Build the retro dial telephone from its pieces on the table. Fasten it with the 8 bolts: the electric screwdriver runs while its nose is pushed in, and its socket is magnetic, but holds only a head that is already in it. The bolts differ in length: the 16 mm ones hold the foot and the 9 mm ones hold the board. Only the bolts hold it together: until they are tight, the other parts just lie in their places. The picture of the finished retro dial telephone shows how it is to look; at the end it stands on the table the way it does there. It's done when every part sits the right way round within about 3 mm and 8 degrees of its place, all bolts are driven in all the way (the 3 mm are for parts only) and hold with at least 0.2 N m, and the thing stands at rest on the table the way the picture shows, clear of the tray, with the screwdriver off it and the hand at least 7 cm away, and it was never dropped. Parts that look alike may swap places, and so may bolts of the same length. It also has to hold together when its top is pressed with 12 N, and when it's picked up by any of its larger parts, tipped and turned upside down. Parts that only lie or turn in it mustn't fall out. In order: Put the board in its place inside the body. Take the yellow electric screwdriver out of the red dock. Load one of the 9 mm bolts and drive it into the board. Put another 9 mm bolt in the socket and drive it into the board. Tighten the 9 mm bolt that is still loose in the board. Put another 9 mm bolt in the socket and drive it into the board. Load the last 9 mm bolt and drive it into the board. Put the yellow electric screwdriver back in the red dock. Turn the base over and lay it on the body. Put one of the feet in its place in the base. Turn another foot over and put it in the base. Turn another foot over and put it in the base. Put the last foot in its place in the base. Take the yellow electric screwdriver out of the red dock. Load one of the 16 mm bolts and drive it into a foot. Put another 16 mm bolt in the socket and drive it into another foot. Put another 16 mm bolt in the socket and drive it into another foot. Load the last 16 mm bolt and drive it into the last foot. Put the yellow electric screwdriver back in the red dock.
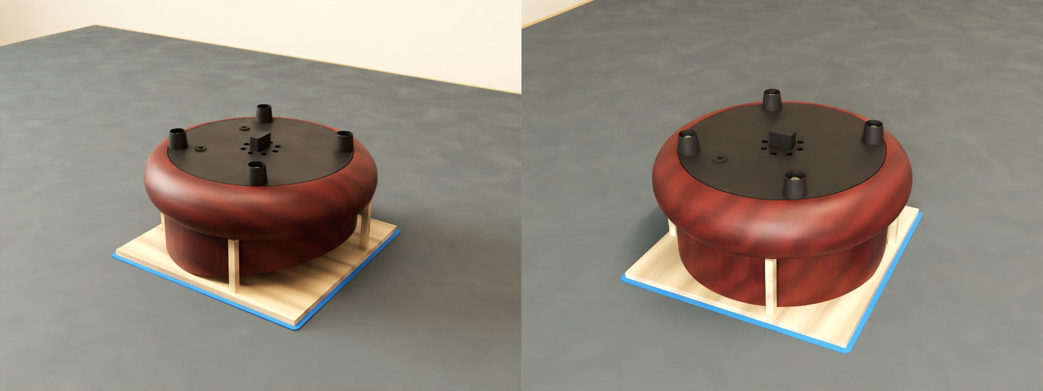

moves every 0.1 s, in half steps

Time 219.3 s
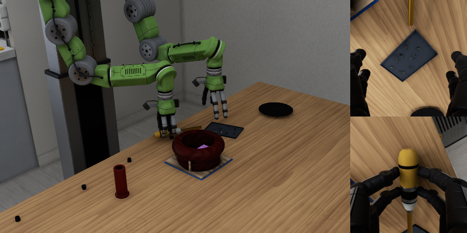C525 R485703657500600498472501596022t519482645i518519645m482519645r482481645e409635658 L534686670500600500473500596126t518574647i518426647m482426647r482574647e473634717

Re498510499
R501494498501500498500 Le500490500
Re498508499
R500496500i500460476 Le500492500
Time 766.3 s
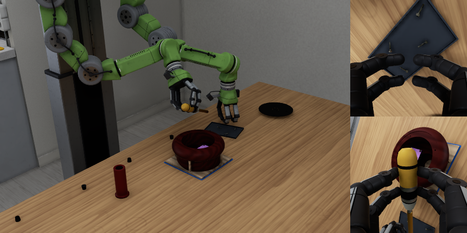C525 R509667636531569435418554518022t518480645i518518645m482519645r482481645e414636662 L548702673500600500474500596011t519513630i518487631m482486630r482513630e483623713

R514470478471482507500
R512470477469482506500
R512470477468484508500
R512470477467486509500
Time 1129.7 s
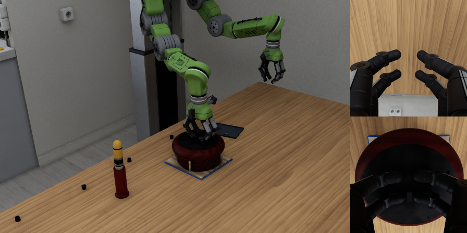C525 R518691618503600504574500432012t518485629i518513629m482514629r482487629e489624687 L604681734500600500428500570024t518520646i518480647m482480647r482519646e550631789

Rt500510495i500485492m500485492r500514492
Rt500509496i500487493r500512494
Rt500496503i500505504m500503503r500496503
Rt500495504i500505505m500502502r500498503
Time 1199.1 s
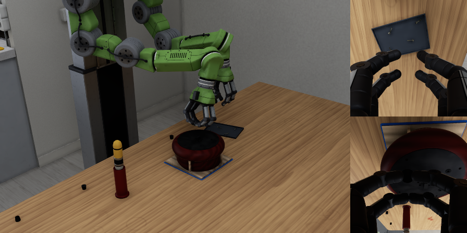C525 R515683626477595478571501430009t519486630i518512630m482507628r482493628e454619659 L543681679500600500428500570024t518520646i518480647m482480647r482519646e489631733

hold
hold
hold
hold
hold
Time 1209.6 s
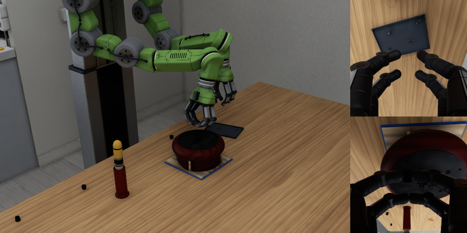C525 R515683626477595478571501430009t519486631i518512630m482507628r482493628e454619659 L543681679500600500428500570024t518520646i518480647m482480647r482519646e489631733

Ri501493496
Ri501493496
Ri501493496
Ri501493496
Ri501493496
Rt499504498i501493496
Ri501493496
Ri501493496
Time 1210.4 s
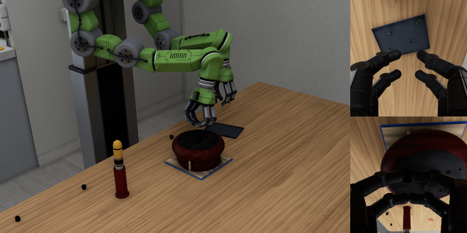C525 R515683626477595478571501430009t518486631i518512630m482507628r482493628e454619659 L543681679500600500428500570024t518520646i518480647m482480647r482519646e489631733

Ri501493496
Ri501493496
Ri501493496
Ri501493496
Ri501493496
Ri501493496
Ri501493497
hold
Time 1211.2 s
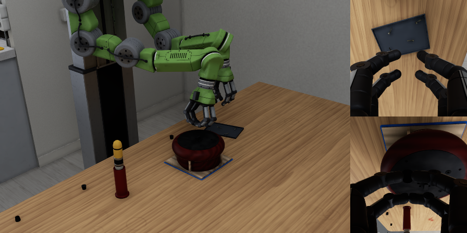C525 R515683626477595478571501430009t518486631i518512630m482507628r482493628e454619659 L543681679500600500428500570024t518520646i518480647m482480647r482519646e489631733

Ri501494496
Ri501494496
Rt501504497i501494496
Ri501494496
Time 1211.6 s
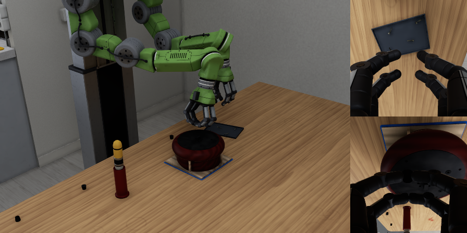C525 R515683626477595478571501430009t518486631i518512630m482507628r482493628e454619659 L543681679500600500428500570024t518520646i518480647m482480647r482519646e489631733

hold
Rt500504498
hold
hold
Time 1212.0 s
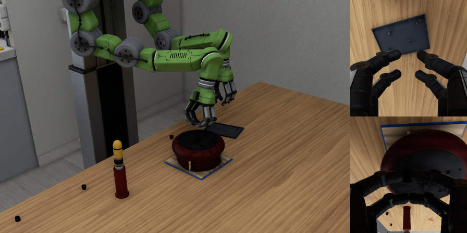C525 R515683626477595478571501430009t519486631i518512630m482507628r482493628e454619659 L543681679500600500428500570024t518520646i518480647m482480647r482519646e489631733

hold
hold
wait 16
R499500502497500503500
R499502502493500506500
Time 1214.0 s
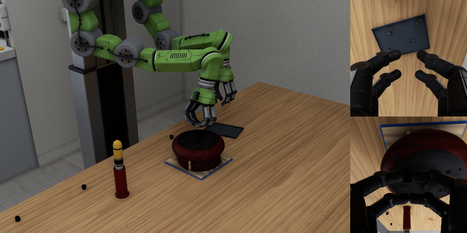C525 R515683626477594477571501430009t519486631i518512630m482507628r482493628e454619659 L543681679500600500428500570024t518520646i518480647m482480647r482519646e489631733

R501506503488500512500
R500510504480500520500
R501508503477500523500
R503510503479498521500i500494497
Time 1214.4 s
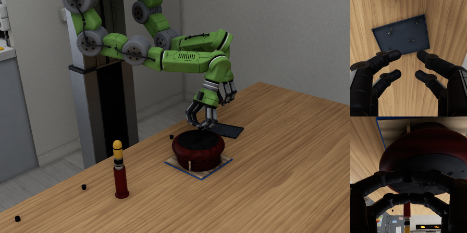C525 R515685627464587465571501430009t519486631i518512630m482507628r482493628e462617661 L543681679500600500428500570024t518520646i518480647m482480647r482519646e489631733

R501510503485498515500
R497508501490500509500
R495506502494500504500
R497504501
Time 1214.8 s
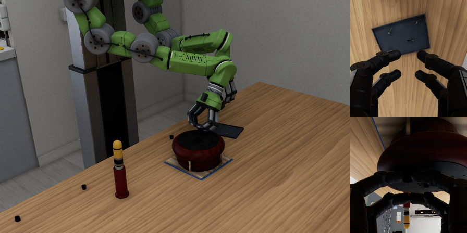C525 R515687627457580458571501430009t519486631i518512630m482507628r482493628e468616662 L543681679500600500428500570024t518520646i518480647m482480647r482519646e489631733

hold
R497502501
Rt500502499i500497499
Rt500499500i500501500m500501500r500499500
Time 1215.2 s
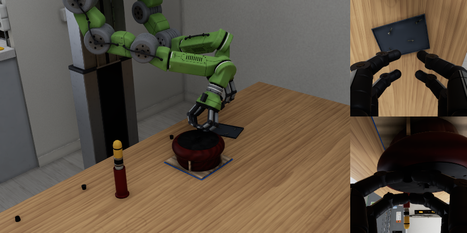C525 R515687627457580457572501430009t519486631i518512630m482507628r482493628e468616662 L543681679500600500428500570024t518520646i518480647m482480647r482519646e489631733

hold
Rt500498500i500502500m500502500r500498500
Rt500497500i500503500m500503500r500497500
Rt500497501
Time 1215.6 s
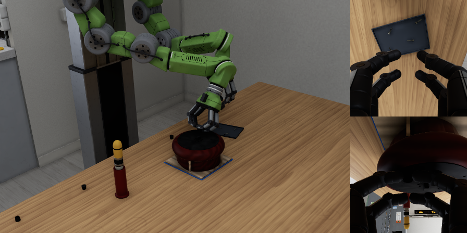C525 R515687627458580458572501430012t519485630i518513630m482509628r482491628e468616662 L543681679500600500428500570024t518520646i518480647m482480647r482519646e489631733

Rt500497501
hold
Rt500494501i500504500m500503500r500497500
Ri500505500
Rt500494501m500502500r500498500
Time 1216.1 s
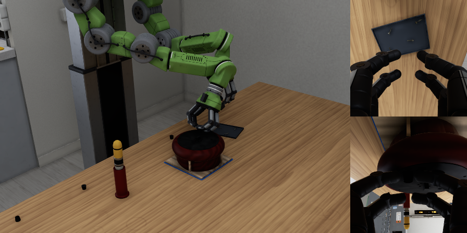C525 R515687627458580458572501430020t519481630i518517630m482512628r482487628e468616662 L543681679500600500428500570024t518520646i518480647m482480647r482519646e489631733

Rt500496502i500503501
Rt500494502i500506501m500506502r500495502
Rt500500501m500507502r500494502
Rt500501500r500494502
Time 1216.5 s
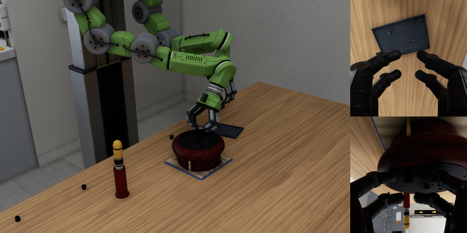C525 R515687627458580458572501430029t519476631i518521630m482516629r482484629e468616662 L543681679500600500428500570024t518520646i518480647m482480647r482519646e489631733

Ri500504501m500504501
Rt500502500r500498501
Rt500502500i500502502
hold
Rt500501499
Ri500501502
hold
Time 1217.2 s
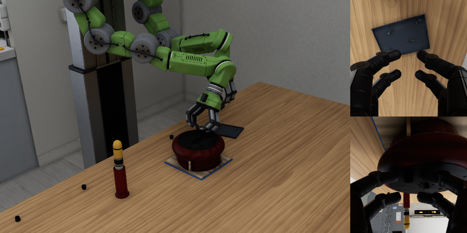C525 R515687627458580458572501430026t519480630i518522631m482520630r482480631e468616662 L543681679500600500428500570024t518520646i518480647m482480647r482519646e489631733

Ri500501502
Ri500501502
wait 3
Ri500501501
R496496500
R494488499i500500501
R496480498
R498478499i500498499
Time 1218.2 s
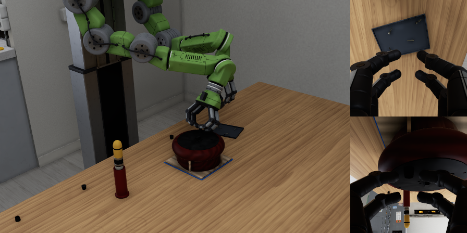C525 R515685627458580458572501430026t519480630i518522632m482520630r482480631e467616663 L543681679500600500428500570024t518520646i518480647m482480647r482519646e489631733

R497482501
hold
hold
hold
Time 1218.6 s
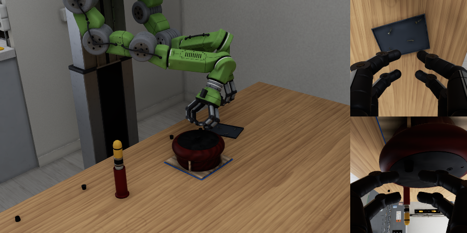C525 R515683627458580458572501430025t519480630i518521631m482520630r482480631e467615663 L543681679500600500428500570024t518520646i518480647m482480647r482519646e489631733

hold
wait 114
R498496499
R498492499t500499501r500499500
R496486498503500497500i500501500m500501501e495504498
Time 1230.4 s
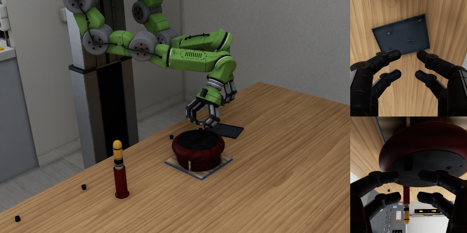C525 R515682627458580458572501430025t519480631i518521631m482520630r482480631e467615663 L543681679500600500428500570024t518520646i518480647m482480647r482519646e489631733

R494484499507500494500t500499500
R495488498512500488500t500499500r500499500
R492494494516500483500m500501500r500499500
R492500494520500480500
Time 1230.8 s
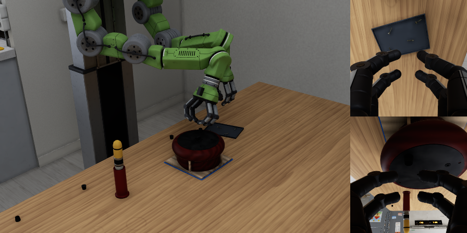C525 R514681626466588466572501430027t519479631i518522631m482521631r482479631e461616661 L543681679500600500428500570024t518520646i518480647m482480647r482519646e489631733

R492504494521500479500
R494504495517500481500
R495502496512500488500
R496500498508500492500
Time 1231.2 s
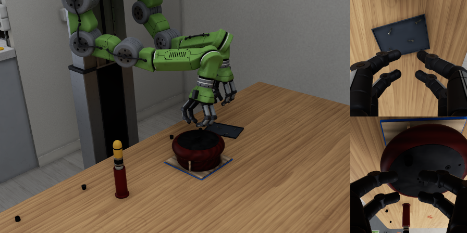C525 R513682625477595477572500431027t519479631i518522631m482522631r482478631e453619659 L543681679500600500428500570024t518520646i518480647m482480647r482519646e489631733

hold
hold
hold
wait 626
R499502502
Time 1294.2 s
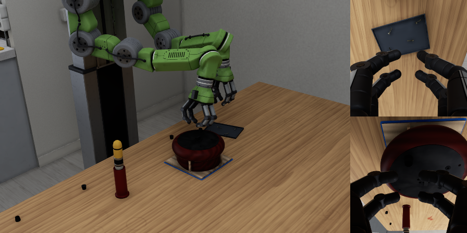C525 R514682625478595478572500431027t519479631i518522631m482522631r482478631e453619659 L543681679500600500428500570024t518520646i518480647m482480647r482519646e489631733

R499510502t500501500i500499500m500499500r500501500
R500518500
R500524500
R500524500
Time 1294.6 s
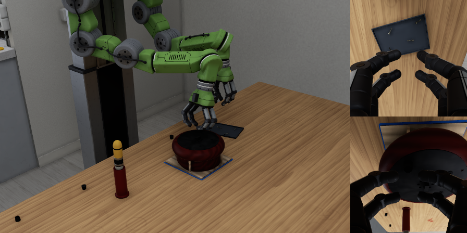C525 R514686625478595478572500431025t519479631i518521631m482521631r482479631e453620659 L543681679500600500428500570024t518520646i518480647m482480647r482519646e489631733

R497520501i500499500m500499500r500501500
R497514501
R497508501
R497504501
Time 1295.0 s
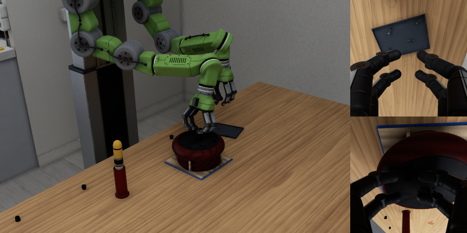C525 R514689626478595478572500431024t519480631i518520631m482520631r482480631e453621659 L543681679500600500428500570024t518520646i518480647m482480647r482519646e489631733

hold
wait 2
Rt500502499i500496499m500496499r500504499
Rt500504498i500493497m500493497r500507497
Rt500504498
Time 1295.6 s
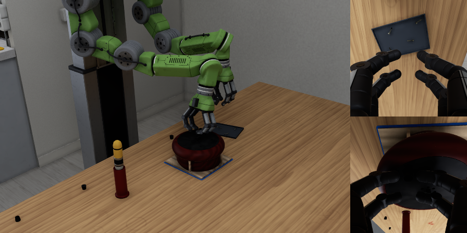C525 R514690626478595478572500431019t519481630i518517630m482517630r482483630e453622659 L543681679500600500428500570024t518520646i518480647m482480647r482519646e489631733

Ri500496499m500496499r500504499
Rt500503499i500497499m500497499r500503499
Rt500502500i500498500m500498500r500501500
Rt500503500i500497499m500497499r500503499
Rt500503500i500497500m500497500r500503500
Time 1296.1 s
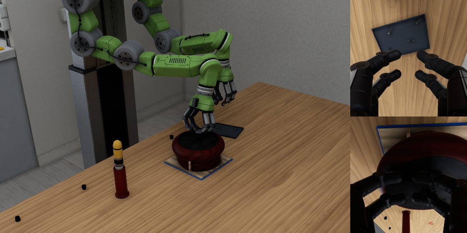C525 R514690626478595478572500431011t519485629i518512628m482512628r482488628e453622659 L543681679500600500428500570024t518520646i518480647m482480647r482519646e489631733

Ri500496500m500497500r500503500
Rt500503500m500497500r500503500
Rt500504500i500495499r500503500
Rm500498500
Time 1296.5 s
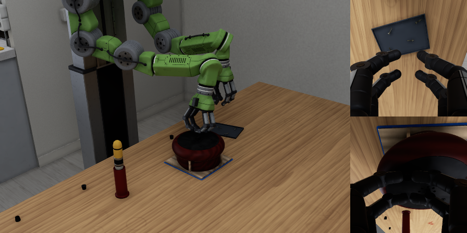C525 R514689626478595478572500431009t519486629i518511629m482508628r482492628e453621659 L543681679500600500428500570024t518520646i518480647m482480647r482519646e489631733

Rt500504499i500495498m500498500r500502500
Rt500505499i500494498m500498500r500502500
hold
Rm500498499r500502499
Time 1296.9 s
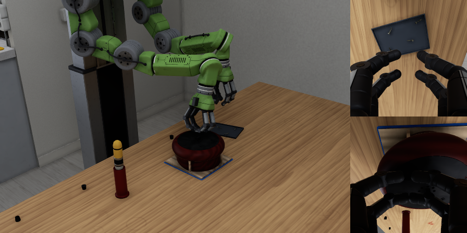C525 R514689626479595478572500431008t519487630i518511629m482507628r482493628e453621659 L543681679500600500428500570024t518520646i518480647m482480647r482519646e489631733

R496506498499500502500t500505498r500502499
Ri500494498
Rm500498499
hold
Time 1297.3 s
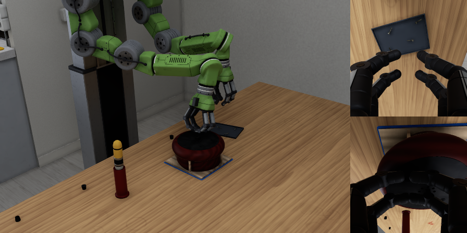C525 R514689626478595478572500431005t519488630i518509628m482507628r482493628e454621659 L543681679500600500428500570024t518520646i518480647m482480647r482519646e489631733

hold
Rr500502499
hold
hold
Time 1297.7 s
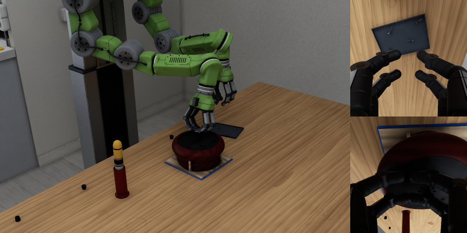C525 R514689626478595478572500431004t519489629i518509628m482507628r482493628e454621659 L543681679500600500428500570024t518520646i518480647m482480647r482519646e489631733

hold
hold
hold
hold
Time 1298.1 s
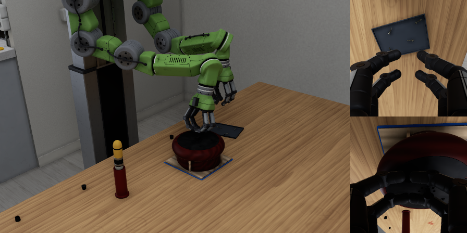C525 R514689626478595478572500431004t519489629i518509628m482507628r482493628e454621659 L543681679500600500428500570024t518520646i518480647m482480647r482519646e489631733

R496502498
R496498498i500495499m500498500
R498494499
R498490499
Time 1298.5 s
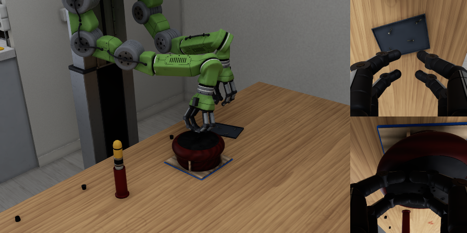C525 R514689626478595478572501431003t519489630i518508629m482506628r482494628e454621659 L543681679500600500428500570024t518520646i518480647m482480647r482519646e489631733

R500488500t500505498i500495498m500497499r500503499
R499492502
Rt500506497i500495498
hold
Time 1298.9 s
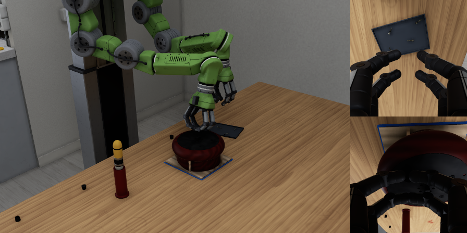C525 R514687626478595478572500431003t519489631i518508629m482506629r482494628e453621659 L543681679500600500428500570024t518520646i518480647m482480647r482519646e489631733

R498498499
hold
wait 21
Ri500495498
hold
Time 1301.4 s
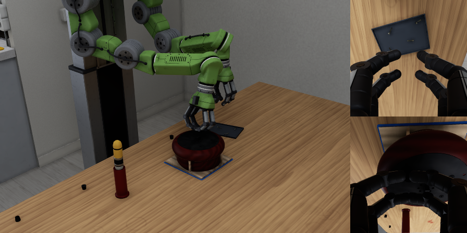C525 R514687625478595478572500431003t519489631i518509629m482506629r482494629e454621659 L543681679500600500428500570024t518520646i518480647m482480647r482519646e489631733

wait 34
Rt500506496
hold
hold
hold
hold
hold
hold
hold
hold
hold
hold
hold
hold
hold
hold
hold
hold
hold
hold
Ri500495499
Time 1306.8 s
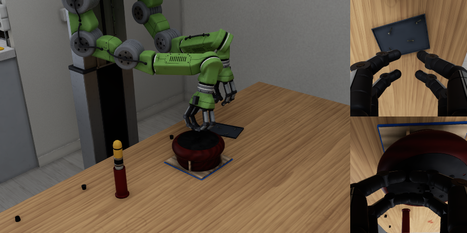C525 R514687625478595478572500431003t519489631i518509630m482506629r482494629e454621659 L543681679500600500428500570024t518520646i518480647m482480647r482519646e489631733

hold
Ri500495498
Ri500494497
Rm500496499r500504499
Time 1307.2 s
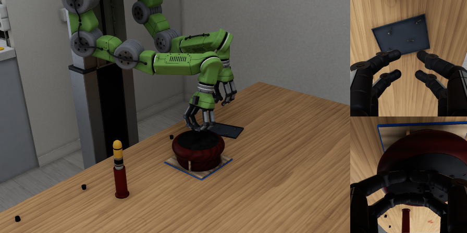C525 R514687625478595478572500431003t519490631i518509630m482506630r482494629e454621659 L543681679500600500428500570024t518520646i518480647m482480647r482519646e489631733

hold
hold
hold
Ri500493497
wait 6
Rt500505497
hold
hold
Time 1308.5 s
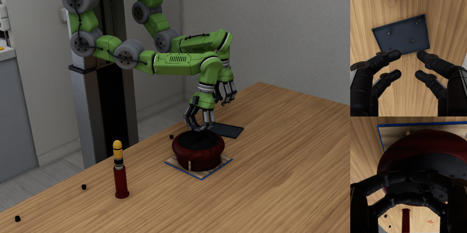C525 R514687625478595478572500431003t519490631i518509631m482506630r482494629e454621659 L543681679500600500428500570024t518520646i518480647m482480647r482519646e489631733

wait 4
Ri500493496
hold
hold
hold
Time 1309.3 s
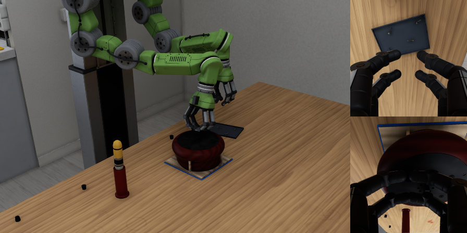C525 R514687625478595478572500431003t519490631i518509630m482506630r482494629e454621659 L543681679500600500428500570024t518520646i518480647m482480647r482519646e489631733

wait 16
Rt500505497
hold
hold
Ri501493495
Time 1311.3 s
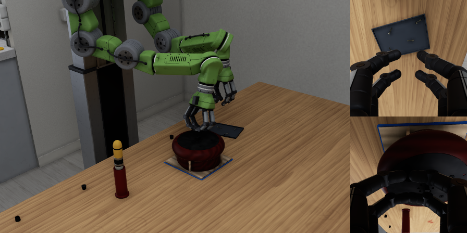C525 R514687625478595478572500431003t519490631i518509630m482506630r482494629e454621659 L543681679500600500428500570024t518520646i518480647m482480647r482519646e489631733

hold
Ri501493496
Ri501493496
Ri501493496
Ri501493496
Ri501493496
Ri501493496
Ri501493496
Ri501493496
Ri501493496
Ri501493496
Ri501493496
Ri501493496
Ri501493496
Ri501493496
Ri501493496
Ri501493496
Ri501493496
Ri501493496
Ri501493496
Ri501493496
Ri501493496
Ri501493496
Ri501493496
Ri501493496
Ri501493496
Ri501493496
Ri501493496
Ri501493496
Ri501493496
Ri501493496
Ri501493496
Ri501493496
Ri501493496
Ri501493496
Ri501493496
Ri501493496
Ri501493496
Ri501493496
Ri501493496
Ri501493496
Ri501493496
Ri501493496
Ri501493496
Ri501493496
Ri501493496
Ri501493496
Ri501493496
Ri501493496
Ri501493496
Ri501493496
Ri501493496
Ri501493496
Ri501493496
Ri501493496
Ri501493496
Ri501493496
Ri501493496
Ri501493496
Ri501493496
Ri501493496
Ri501493496
Ri501493496
Ri501493496
Ri501493497
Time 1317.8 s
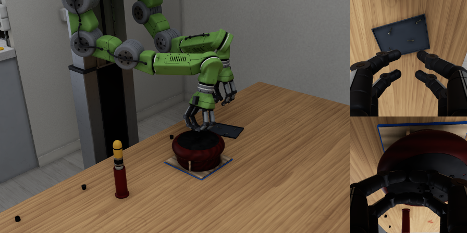C525 R514687625478595478572500431002t519490631i518508630m482506630r482494629e454621659 L543681679500600500428500570024t518520646i518480647m482480647r482519646e489631733

Ri501493497
Ri501493496
Ri501493496
Ri501493496
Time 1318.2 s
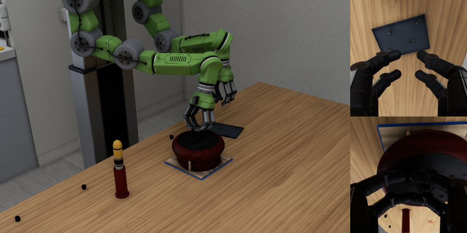C525 R514687625478595478572500431002t519490631i518508630m482506630r482494629e454621659 L543681679500600500428500570024t518520646i518480647m482480647r482519646e489631733

Ri501493496
Ri501493496
Ri501493496
Ri501493496
Ri501493496
Ri501493496
Ri501493496
Ri501493496
Ri501493496
Ri501493496
Ri502493496
Ri502493496
Ri502493496
Ri502493496
Ri502493496
Ri502493496
Ri502493496
Ri502493496
Ri502493496
Ri502493496
Ri502493496
Ri502493496
Ri502493496
Ri502493496
Ri502493496
Ri502493496
Ri502493496
Ri502493496
Ri502493496
Ri502493496
Ri502493495
Ri502493495
Ri502493496
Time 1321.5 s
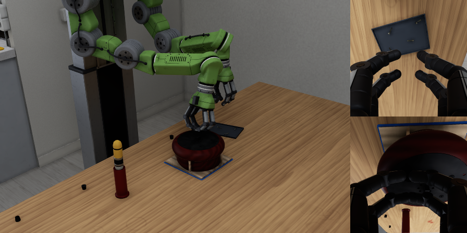C525 R514687625478595478572500431002t519490631i518508630m482506630r482494629e454621659 L543681679500600500428500570024t518520646i518480647m482480647r482519646e489631733

Ri502493496
Ri502493496
Ri502493496
Ri502493496
Ri502493496
Ri502493496
Ri502493496
Ri502493496
Ri502493496
Ri502493496
Ri502493496
Ri502493496
Ri502493496
Ri502493497
Ri502493497
Ri502493496
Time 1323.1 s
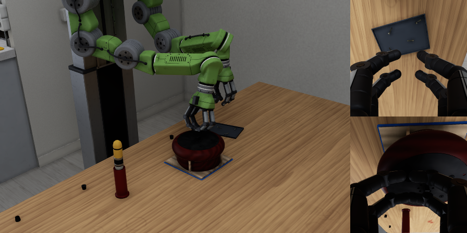C525 R514687625478595478572500431002t519490631i518508630m482506630r482494629e454621659 L543681679500600500428500570024t518520646i518480647m482480647r482519646e489631733

Ri502493496
Ri502493496
Ri502493496
Ri502493496
Ri502493496
Ri502493496
Ri502493496
Ri502493496
Ri502493496
Ri502493496
Ri502493496
Ri502493496
Ri502493496
Ri502493496
Ri502493496
Ri502493496
Ri502493496
Ri502493496
Ri502493496
Ri502493496
Ri502493496
Ri502493496
Ri502493496
Ri502493496
Ri502493496
Ri502493496
Ri502493496
Ri502493496
Ri502493496
Ri502493496
Ri502493496
Ri502493496
Ri502493496
Ri502493496
Ri502493496
Ri502493496
Ri502493496
Ri502493496
Ri502493496
Ri502493496
Ri502493496
Ri502493496
Ri502493496
Ri502493496
Ri502493496
Ri502493496
Ri502493496
Ri502493496
Ri502493496
Ri502493496
Ri502493496
Ri503493496
Ri503493496
Ri503493496
Ri503493496
Ri503493496
Ri503493496
Ri503493496
Ri503493496
Ri503493496
Ri503493496
Ri503493496
Ri503493496
Ri503493496
Ri503493496
Ri503493496
Ri503493496
Ri503493496
Ri503493496
Ri503493496
Ri503493496
Ri503493496
Ri503493496
Ri503493496
Ri503493496
Ri503493496
Ri503493496
Ri503493496
Ri503493496
Ri503493496
Ri503493496
Ri503493496
Ri503493496
Ri503493495
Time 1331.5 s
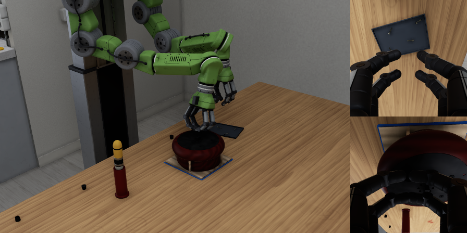C525 R514687625478595478572500431002t519490631i518508630m482506630r482494629e454621659 L543681679500600500428500570024t518520646i518480647m482480647r482519646e489631733

Ri503493495
Ri503493496
Ri503493496
Ri503493496
Ri503493496
Ri503493496
Ri503493496
R498500504i503493496
